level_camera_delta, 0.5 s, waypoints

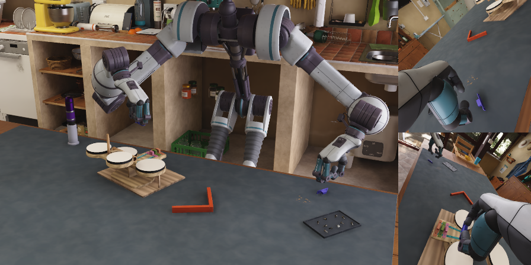R -219 596 1601, 0 100 1, 58 1 -81, 4, tips 25 41 133, 27 76 135, 9 55 83. L 443 728 1403, 0 100 0, 84 0 54, 12, tips 24 -35 134, 26 -81 135, 9 -54 93. Base. Camera 1547, 0 37 93, 100 0 0

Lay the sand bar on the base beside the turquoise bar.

R527585479499485500498t500501499i500499500m500500500 L500500500500500500501t500500500i500500500m500500499 B500500500
